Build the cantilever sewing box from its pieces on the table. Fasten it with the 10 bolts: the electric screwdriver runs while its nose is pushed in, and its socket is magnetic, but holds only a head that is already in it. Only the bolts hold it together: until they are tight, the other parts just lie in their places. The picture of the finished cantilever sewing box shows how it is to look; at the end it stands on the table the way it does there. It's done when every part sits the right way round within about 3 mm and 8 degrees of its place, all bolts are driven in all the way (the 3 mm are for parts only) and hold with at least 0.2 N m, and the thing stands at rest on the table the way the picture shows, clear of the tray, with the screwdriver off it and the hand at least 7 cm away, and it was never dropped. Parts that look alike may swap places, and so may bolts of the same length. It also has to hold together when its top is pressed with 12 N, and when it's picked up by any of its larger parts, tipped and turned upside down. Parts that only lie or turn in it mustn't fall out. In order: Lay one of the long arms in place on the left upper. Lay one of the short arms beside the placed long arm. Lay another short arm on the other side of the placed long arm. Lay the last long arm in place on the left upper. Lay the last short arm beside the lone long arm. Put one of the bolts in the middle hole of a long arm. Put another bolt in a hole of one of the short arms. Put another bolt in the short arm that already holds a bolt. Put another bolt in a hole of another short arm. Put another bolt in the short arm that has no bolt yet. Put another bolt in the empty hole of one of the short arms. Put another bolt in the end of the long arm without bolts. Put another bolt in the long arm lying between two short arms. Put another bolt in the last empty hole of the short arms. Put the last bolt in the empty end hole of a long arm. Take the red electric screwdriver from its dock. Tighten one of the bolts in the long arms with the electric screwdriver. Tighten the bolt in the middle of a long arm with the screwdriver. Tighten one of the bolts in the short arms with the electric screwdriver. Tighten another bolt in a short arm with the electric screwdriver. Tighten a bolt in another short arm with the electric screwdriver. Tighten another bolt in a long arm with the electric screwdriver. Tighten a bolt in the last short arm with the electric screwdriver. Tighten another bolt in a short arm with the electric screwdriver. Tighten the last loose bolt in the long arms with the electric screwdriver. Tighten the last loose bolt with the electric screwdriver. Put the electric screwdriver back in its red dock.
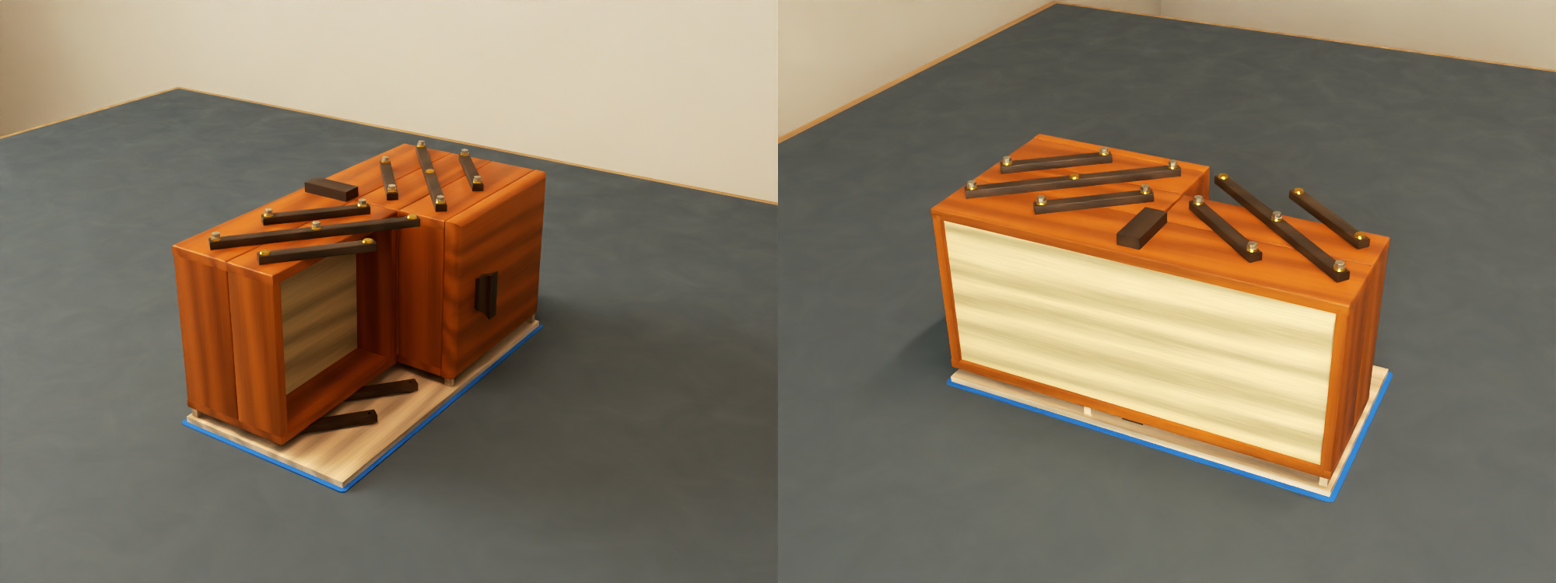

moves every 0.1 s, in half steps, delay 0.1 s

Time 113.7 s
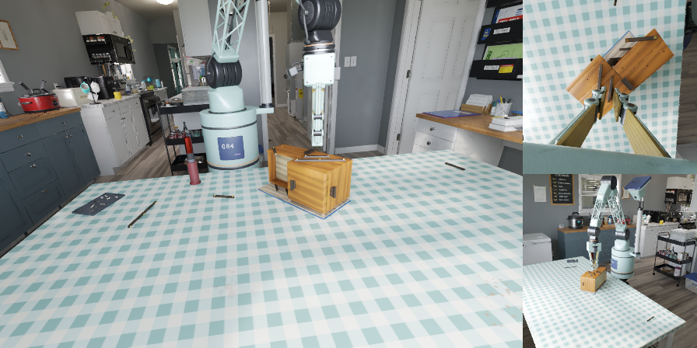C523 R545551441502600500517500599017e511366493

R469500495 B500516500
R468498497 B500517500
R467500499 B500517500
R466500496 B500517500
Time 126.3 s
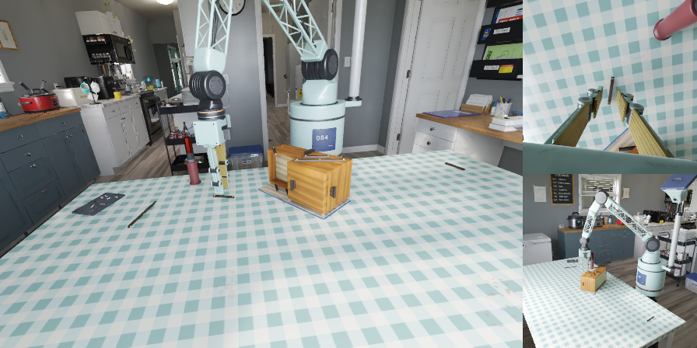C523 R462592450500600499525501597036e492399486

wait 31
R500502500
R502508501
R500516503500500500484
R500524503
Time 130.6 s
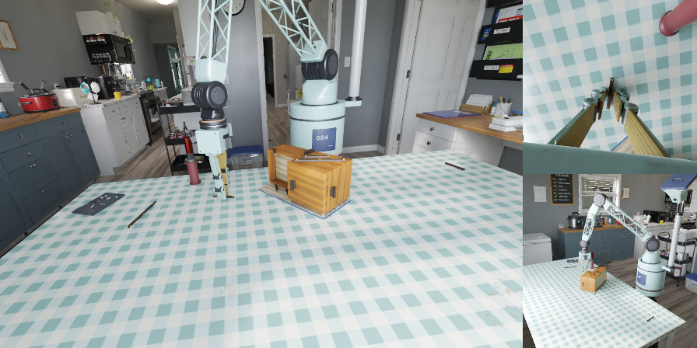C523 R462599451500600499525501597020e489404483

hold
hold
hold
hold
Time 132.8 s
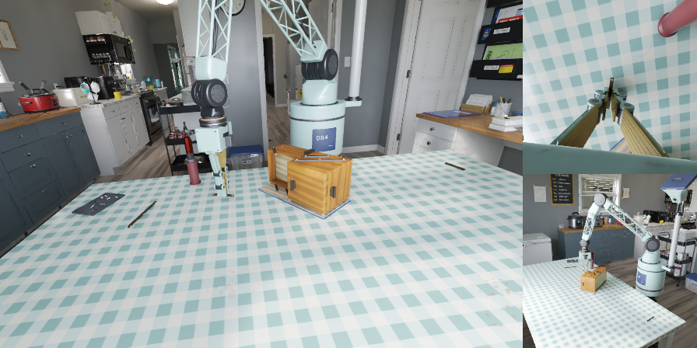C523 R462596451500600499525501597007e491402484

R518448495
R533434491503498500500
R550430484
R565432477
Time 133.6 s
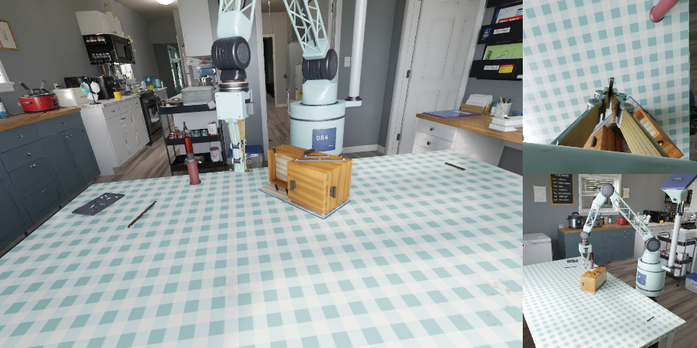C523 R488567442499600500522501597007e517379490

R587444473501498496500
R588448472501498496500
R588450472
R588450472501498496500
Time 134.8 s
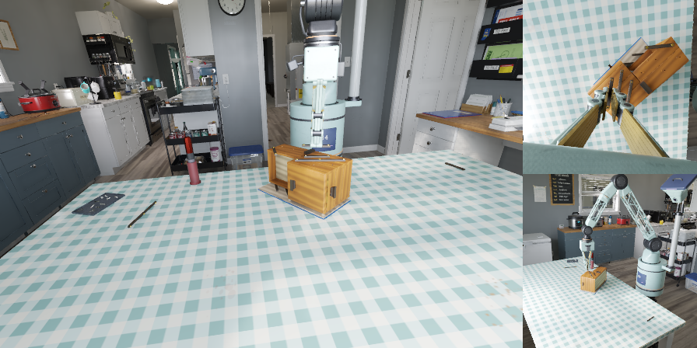C523 R544551425498600501518499598007e558368488

R516554494
R505540496
R500524500
R500512500498498499500
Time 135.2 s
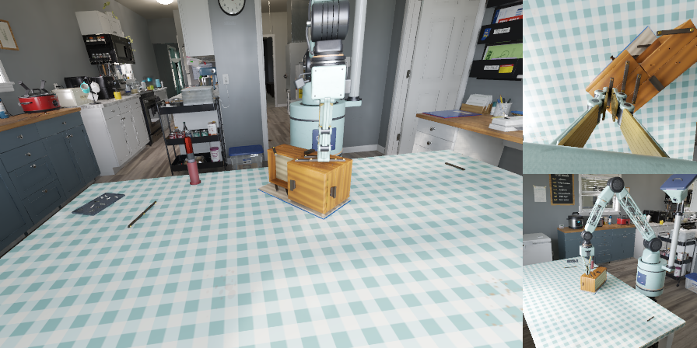C523 R546560424501600500518500598007e557373482

R499506502
hold
hold
hold
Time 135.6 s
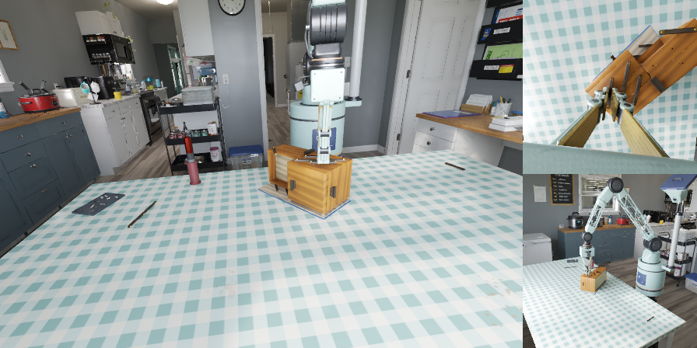C523 R546561424501600500517500599007e557373481

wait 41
R501500498
R501502498
R500504497
hold
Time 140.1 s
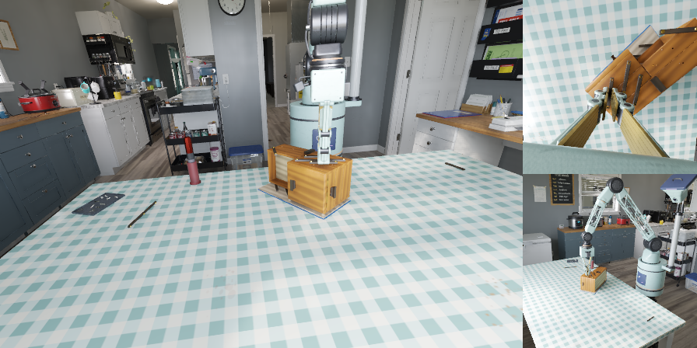C523 R546561423501600500517500599007e557374481

hold
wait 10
R500504500
R500510500
hold
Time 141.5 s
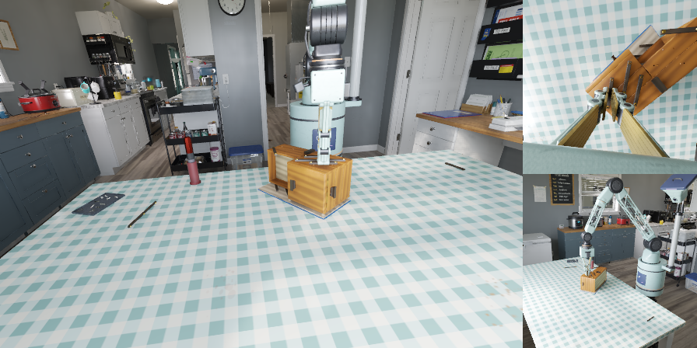C523 R546562424501600500517500599007e557374480

hold
hold
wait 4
R500502500500500500514
R500502500500500500509
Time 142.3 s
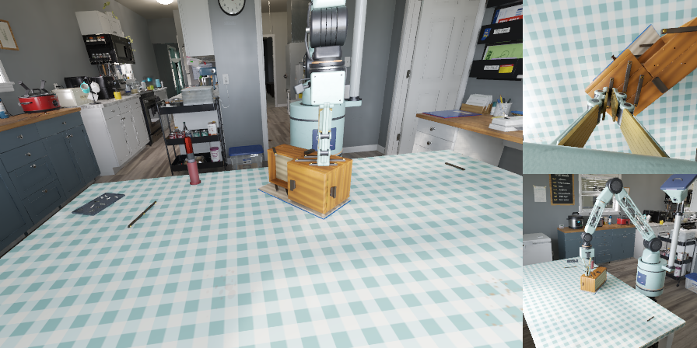C523 R546562424501600500517500599007e557374480

hold
hold
hold
hold
hold
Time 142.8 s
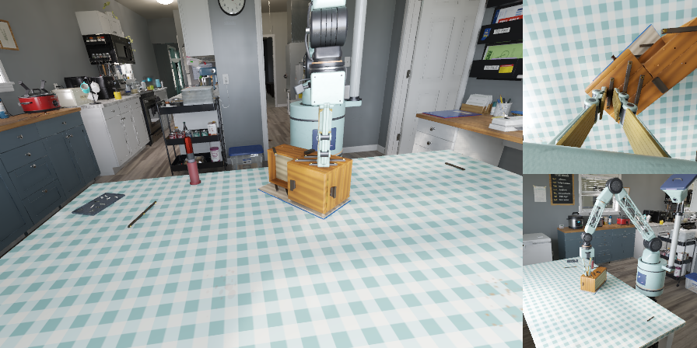C523 R546562424501600500517500599017e557374480

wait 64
R500494500
R500486500
R498476499
R491470499497506500509
R470466501497520500500
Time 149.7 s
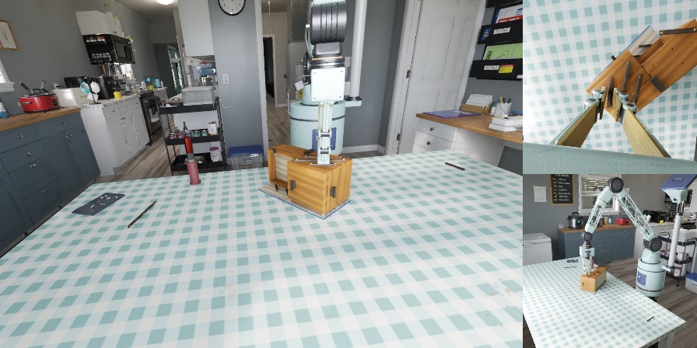C523 R545558423500600499519501598018e557371483

R447466502497534500520
R423478502497548500500
R410490503499556502514
R406498502500560500500
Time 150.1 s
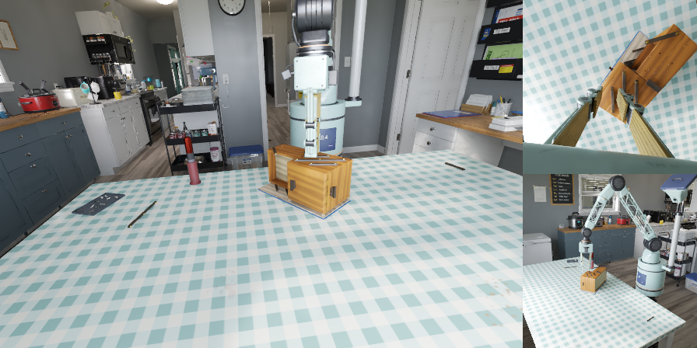C523 R533553424500600497546503589043e549369489

R406504502502560501515
R403510503500558503500
R404512501499558504514
R404514504499560504500
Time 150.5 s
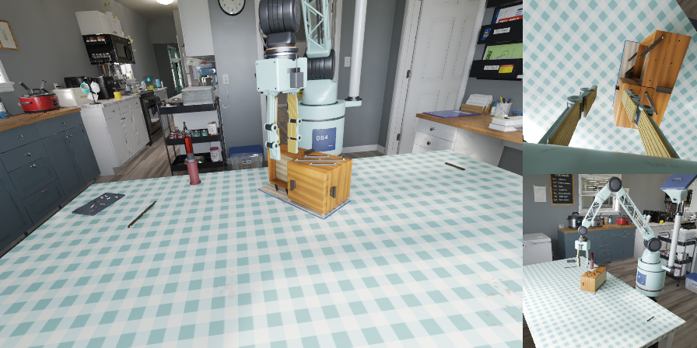C523 R511554424500600498580501559071e536373488

R404518504499560504515
R403520505499558504500
R402520504499558504516
R400522503499558504500
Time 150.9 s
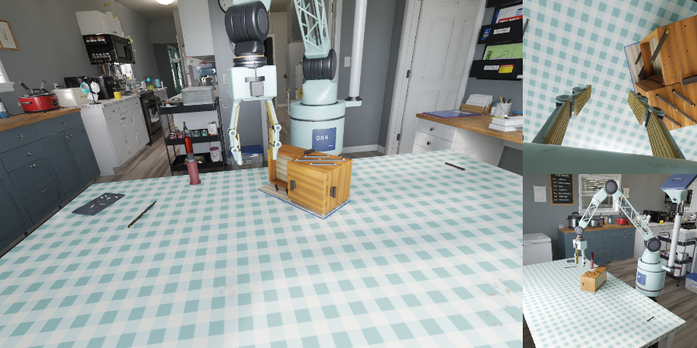C523 R487558425499600499599502512106e523378488

R400526503499558504515
R401524506498558506500
R400524503498558506516
R401526501498560506500
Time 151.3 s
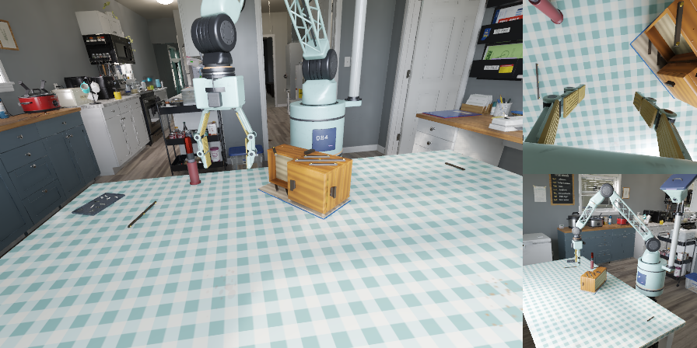C523 R465563426498600500594502467134e510386487

R400530500498560506517
R401530501497558508500
R401532501497556508519
R401532501497556508500
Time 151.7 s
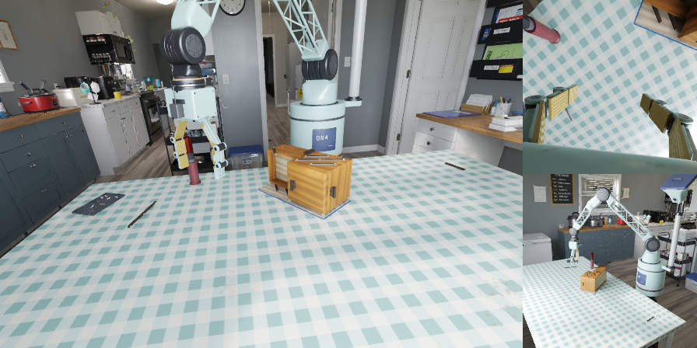C523 R446569426496600501574503432155e497396486

R401534501494556508500
R401536501494556508500
R403538503494556508500
R406542502494556508500
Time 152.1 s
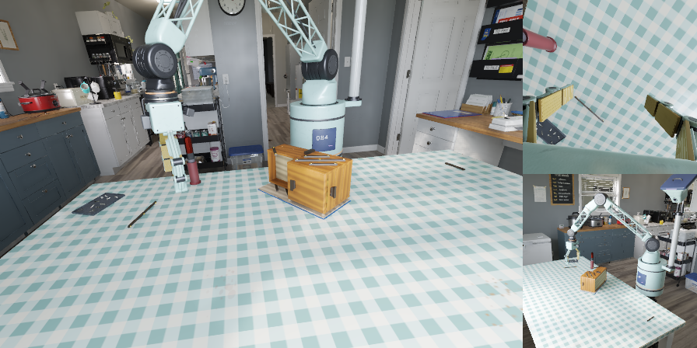C523 R425576427494600501537503407167e484407486

R408544502494554508500
R411548501496552509500
R424554500496546509500
R450556501495534507500
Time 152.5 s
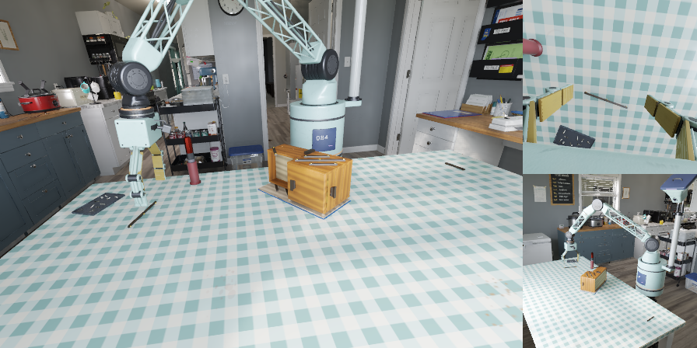C523 R403587428492600502492501400167e473421485

R473550500497520505500
R490536500
R498520499499500504500
hold
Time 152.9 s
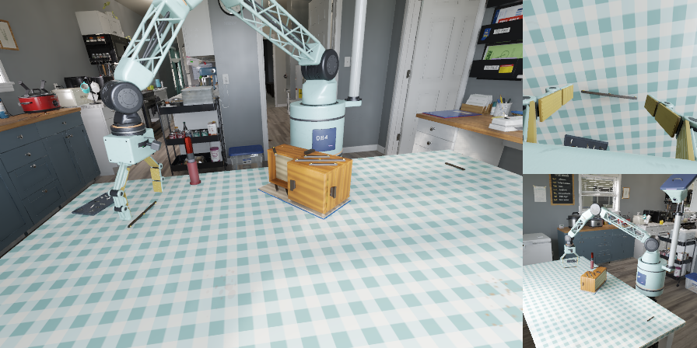C523 R400595428491600502483501402167e469428483

hold
hold
hold
hold
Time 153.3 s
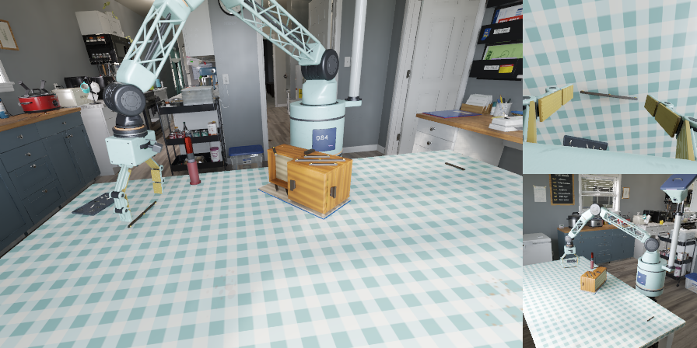C523 R400596428490599502483500401167e469427483

hold
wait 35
R500504500
R500510500
R500518500
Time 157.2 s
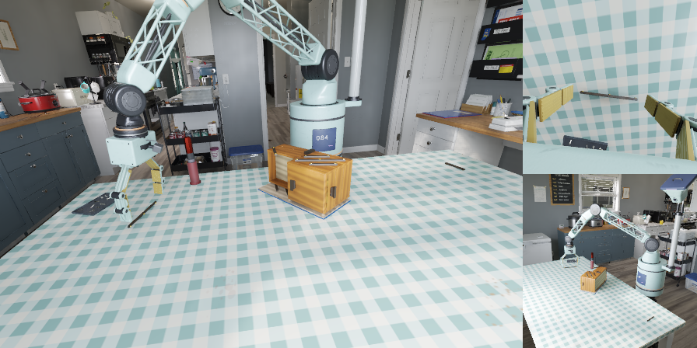C523 R400597428490599502483500401167e469428483

R502524501500500503500
R502524501
R501520498
R500514500
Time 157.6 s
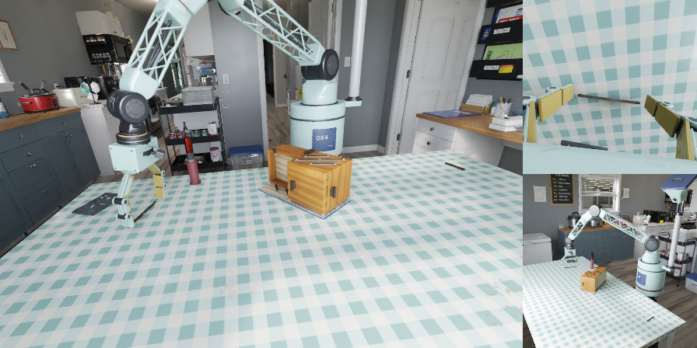C523 R400602428489599502483500401167e469431482

R500508500
R500502500
R500502500500500500475
hold
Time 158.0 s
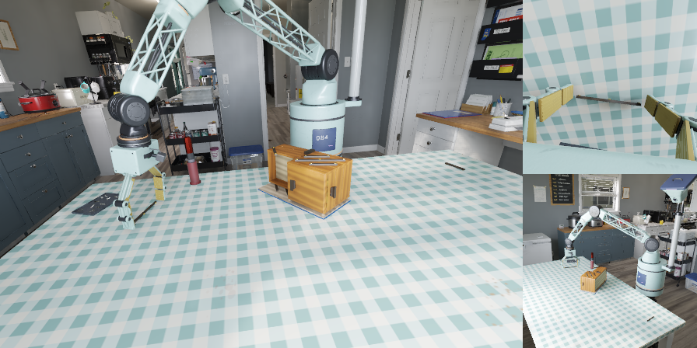C523 R400603428489599502483500401167e468432481

R500500500
hold
hold
hold
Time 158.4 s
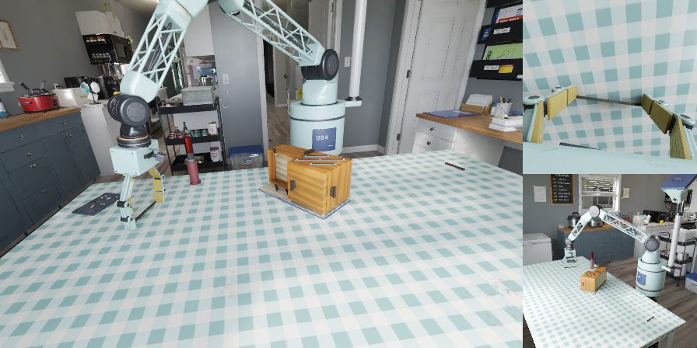C523 R400603428489599502483500401153e468432481

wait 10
R500498500498502496500
R500494500494506491500
R500488503485514482500
R499484502475522473500
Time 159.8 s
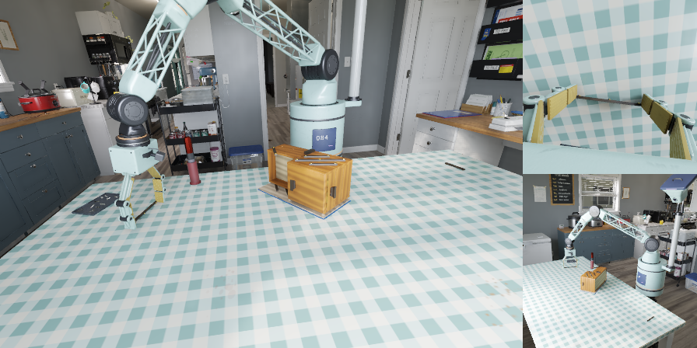C523 R400602428493600500479499402153e466431484

R496478502469526464500
R494478501466528459500
R493476503462530456500
R492476504459530457500
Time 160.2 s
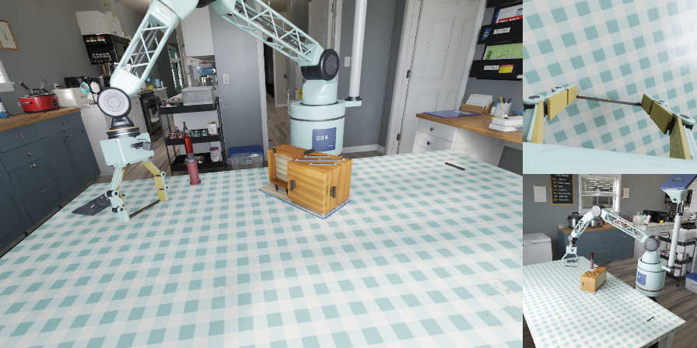C523 R400597428514597480458488410153e455433497

R491478506459532457500
R487482508459532457500
R488492506459532457500
R489508505459532457500
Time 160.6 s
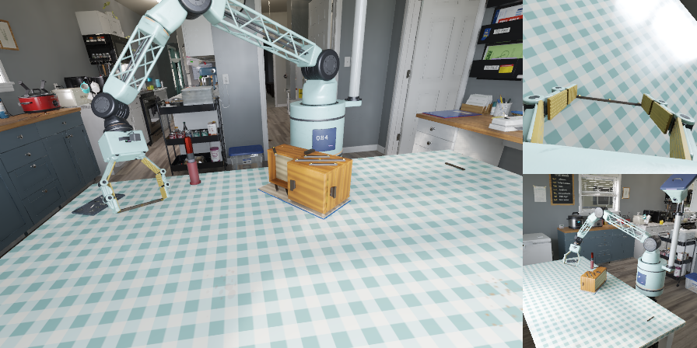C523 R398593429532581451434483427153e442441512

R492522501459532457500
R494524501459534457500
R497524500460532460500
R499522502464530465500
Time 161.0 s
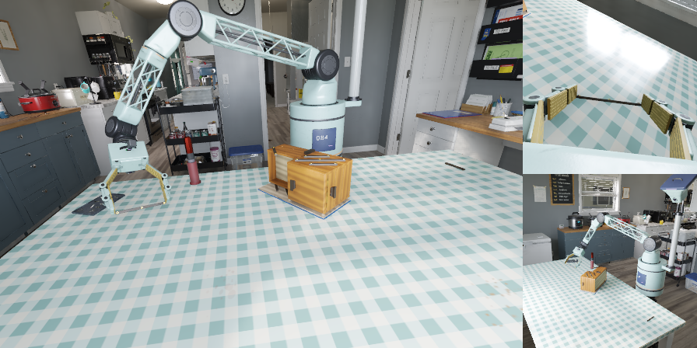C523 R397597429538554425414490449153e431460522

R499518502471524472500
R497514500479518481500
R497510500489510488500
hold
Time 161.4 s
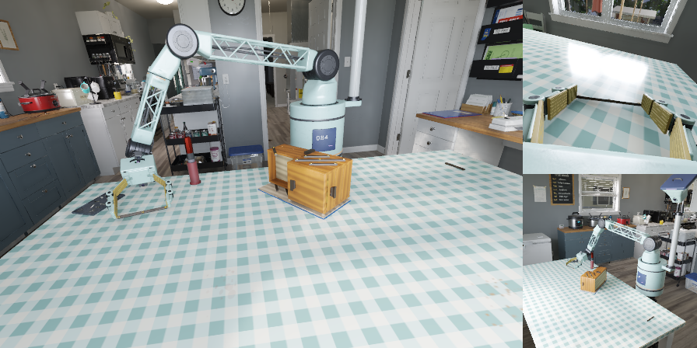C523 R397600429533533412407499464153e426472526

hold
hold
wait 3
R502500501500500500515
R500500500500500500513
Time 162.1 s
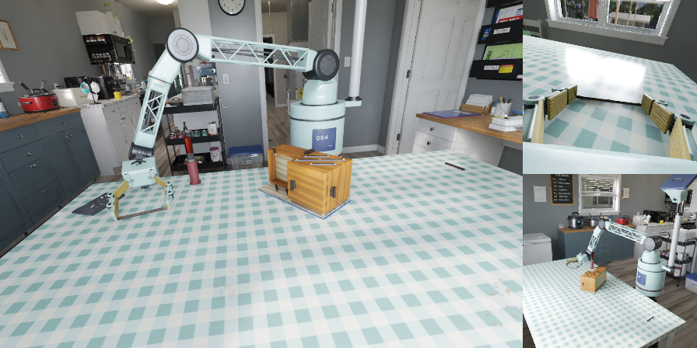C523 R397600429533532411406500465153e426473526

R500500500
hold
hold
hold
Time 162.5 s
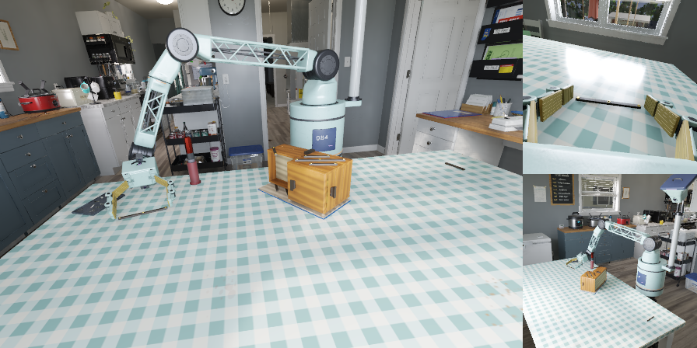C523 R397600429533532411406500465167e426473526

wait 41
R500498500
R500494500
R500486500500498503500
R500478500503494507500
R500472500506486512474
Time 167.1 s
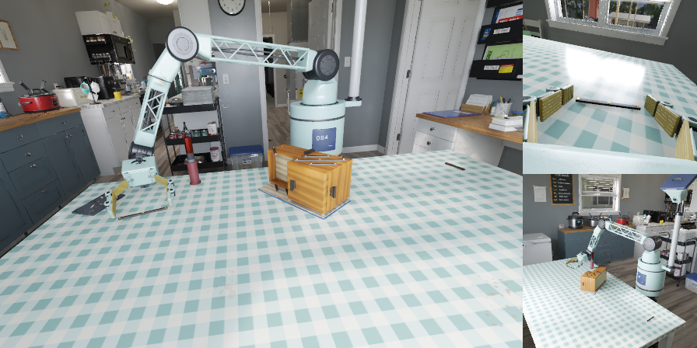C523 R397598429534532411407499464167e427470526

R500470500512472525500
R500474500518460537460
R500476500521456539460
R500476500523456541460
